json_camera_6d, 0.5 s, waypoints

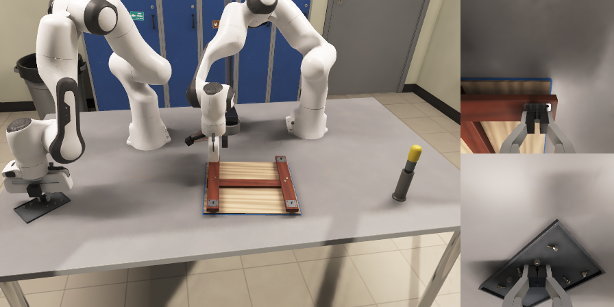R -628 149 1206, -2 84 55, 100 -3 8, 2. L -62 8 1384, -1 83 55, -2 -55 83, 6. Camera 1576, 2 -84 -55
{"right": {"position": [-0.628, 0.149, 1.206], "rotation": [-0.084, -0.546, 0.833, 0.996, -0.027, 0.083], "gripper": 0.002}, "left": {"position": [-0.062, 0.008, 1.384], "rotation": [-1.000, 0.006, -0.026, -0.025, -0.554, 0.832], "gripper": 0.006}}

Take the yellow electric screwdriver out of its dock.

{"right": {"position": [-0.628, 0.149, 1.205], "rotation": [-0.093, -0.544, 0.834, 0.995, -0.031, 0.091], "gripper": 0.000}, "left": {"position": [-0.062, 0.008, 1.384], "rotation": [-1.000, 0.006, -0.025, -0.024, -0.555, 0.832], "gripper": 0.020}}
